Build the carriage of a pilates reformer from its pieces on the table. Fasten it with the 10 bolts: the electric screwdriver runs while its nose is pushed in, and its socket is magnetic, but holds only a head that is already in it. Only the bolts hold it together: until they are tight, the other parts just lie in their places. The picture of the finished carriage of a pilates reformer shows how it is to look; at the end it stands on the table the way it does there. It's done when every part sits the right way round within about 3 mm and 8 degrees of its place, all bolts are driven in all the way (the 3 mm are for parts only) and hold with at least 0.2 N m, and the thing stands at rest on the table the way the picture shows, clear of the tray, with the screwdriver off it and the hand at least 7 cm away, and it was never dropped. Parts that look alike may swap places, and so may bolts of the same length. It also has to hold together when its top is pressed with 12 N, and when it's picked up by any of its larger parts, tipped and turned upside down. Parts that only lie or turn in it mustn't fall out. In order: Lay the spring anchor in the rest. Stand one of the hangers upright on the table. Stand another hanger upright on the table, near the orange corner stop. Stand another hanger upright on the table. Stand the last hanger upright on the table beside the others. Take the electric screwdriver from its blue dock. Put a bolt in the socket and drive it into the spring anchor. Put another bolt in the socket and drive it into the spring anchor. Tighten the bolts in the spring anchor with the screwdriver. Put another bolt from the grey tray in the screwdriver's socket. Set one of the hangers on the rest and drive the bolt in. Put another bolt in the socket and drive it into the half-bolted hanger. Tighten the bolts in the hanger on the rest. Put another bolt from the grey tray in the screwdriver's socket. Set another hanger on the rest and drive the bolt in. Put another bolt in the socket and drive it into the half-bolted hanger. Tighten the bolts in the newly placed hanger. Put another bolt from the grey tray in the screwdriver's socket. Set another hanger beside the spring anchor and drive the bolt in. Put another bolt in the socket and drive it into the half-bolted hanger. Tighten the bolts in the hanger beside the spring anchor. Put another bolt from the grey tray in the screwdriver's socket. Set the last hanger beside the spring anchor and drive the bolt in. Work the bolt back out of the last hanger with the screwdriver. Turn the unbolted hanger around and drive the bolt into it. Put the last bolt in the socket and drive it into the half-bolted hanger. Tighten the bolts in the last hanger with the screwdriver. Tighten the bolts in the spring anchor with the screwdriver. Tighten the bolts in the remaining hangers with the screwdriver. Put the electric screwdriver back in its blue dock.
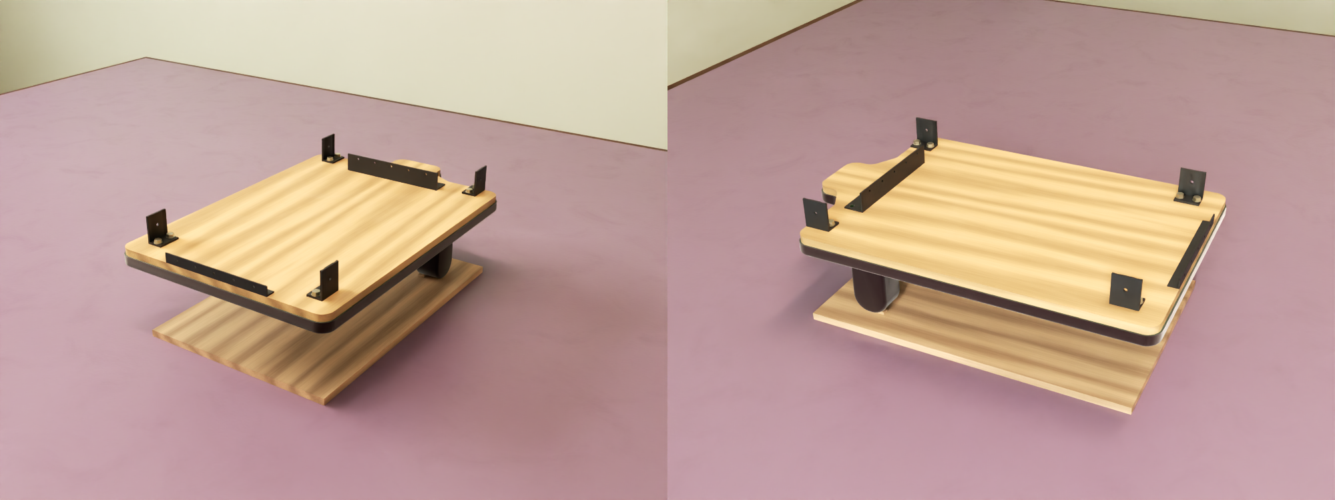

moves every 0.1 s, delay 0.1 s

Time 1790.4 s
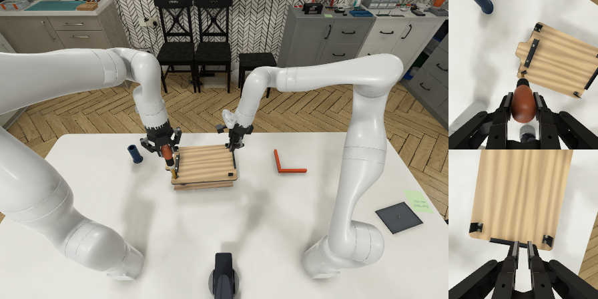C550 R510668392476597493473501596014e601574371 L450641363499600500590501543034e422529297

hold
hold
hold
hold
hold
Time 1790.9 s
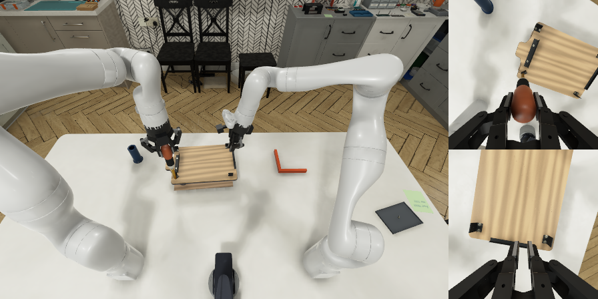C550 R510668392476597493473501596014e601574371 L450641363499600500590501543034e422529297

hold
hold
hold
hold
hold
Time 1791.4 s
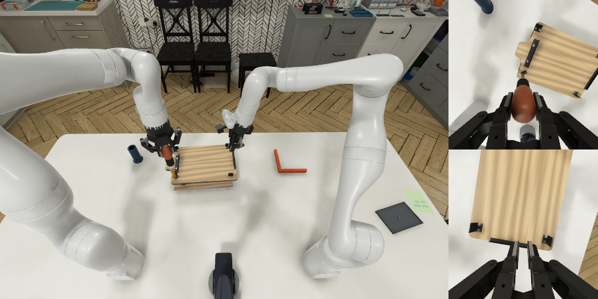C550 R510668392476597493473501596014e601574371 L450641363499600500590501543034e422529297

hold
hold
hold
hold
hold
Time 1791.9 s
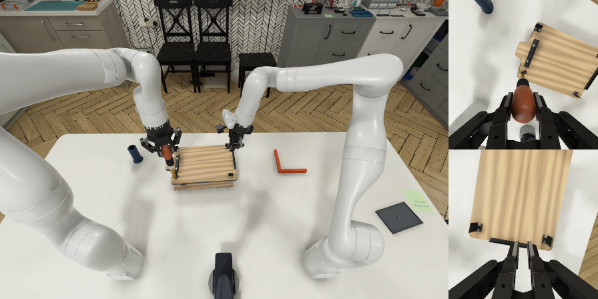C550 R510668392476597493473501596014e601574371 L450641363499600500590501543034e422529297

hold
hold
hold
hold
hold
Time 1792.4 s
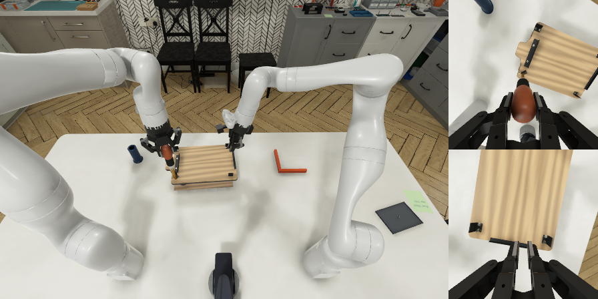C550 R510668392476597493473501596014e601574371 L450641363499600500590501543034e422529297

hold
hold
hold
hold
hold
